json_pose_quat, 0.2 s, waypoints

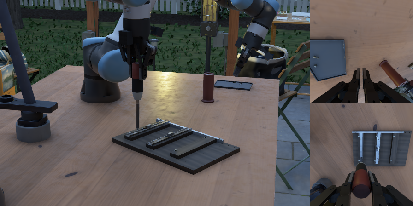R 312 49 974, 1 2 -100, 87 -50 0, 31. L 547 634 844, -37 -33 -87, 7 -94 32, 5. Camera 687 -1263 1324, -23 92 -31, 97 24 0
{"right": {"position": [0.312, 0.049, 0.974], "rotation": [0.005, -0.865, -0.502, -0.008], "gripper": 0.031}, "left": {"position": [0.547, 0.634, 0.844], "rotation": [0.169, 0.967, 0.003, -0.189], "gripper": 0.005}}

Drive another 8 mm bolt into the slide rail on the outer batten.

{"right": {"position": [0.311, 0.048, 0.974], "rotation": [0.008, -0.865, -0.502, -0.006], "gripper": 0.010}, "left": {"position": [0.554, 0.713, 0.829], "rotation": [0.047, 0.962, 0.229, -0.138], "gripper": 0.008}}
